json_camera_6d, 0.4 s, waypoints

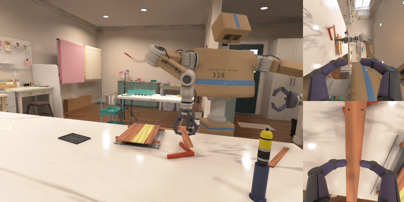R 174 182 958, -3 99 15, -100 -4 5, 29, tips 0 -24 130, 0 22 130. L 638 -9 964, -99 -2 -11, 4 -99 -16, 30, tips 0 24 130, 0 -23 131. Base. Camera 378, 4 -99 -16
{"right": {"position": [0.174, 0.182, 0.958], "rotation": [-0.058, 0.149, -0.987, -0.998, -0.037, 0.053], "gripper": 0.029, "thumb": [0.000, -0.024, 0.130], "index": [0.000, 0.022, 0.130]}, "left": {"position": [0.638, -0.009, 0.964], "rotation": [0.101, 0.159, -0.982, 0.037, -0.987, -0.156], "gripper": 0.030, "thumb": [0.000, 0.024, 0.130], "index": [0.000, -0.023, 0.131]}, "base": [0.000, 0.000, 0.000]}

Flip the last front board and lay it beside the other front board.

{"right": {"position": [0.071, 0.176, 0.961], "rotation": [-0.204, 0.139, -0.969, -0.978, -0.068, 0.196], "gripper": 0.014, "thumb": [0.000, -0.010, 0.123], "index": [0.000, 0.002, 0.120]}, "left": {"position": [0.637, -0.010, 0.965], "rotation": [0.100, 0.160, -0.982, 0.037, -0.987, -0.157], "gripper": 0.030, "thumb": [0.000, 0.024, 0.130], "index": [0.000, -0.023, 0.131]}, "base": [0.000, 0.000, 0.000]}
